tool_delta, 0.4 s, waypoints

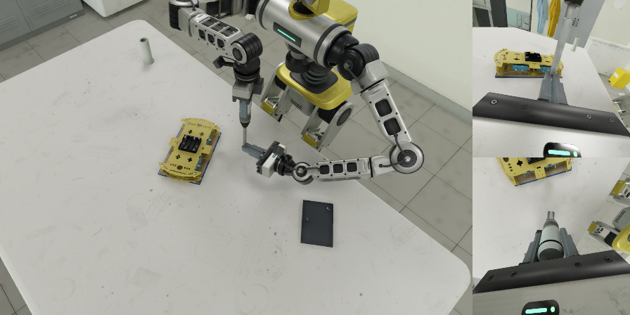R 20 790 764, 0 100 0, 28 0 96, 35. L 25 970 759, -82 10 57, 57 0 82, 3. Base. Camera 1822, -1 80 60, 100 1 0

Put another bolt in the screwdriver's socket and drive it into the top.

R500501500501500500490 L501500500500502500505 B500500499
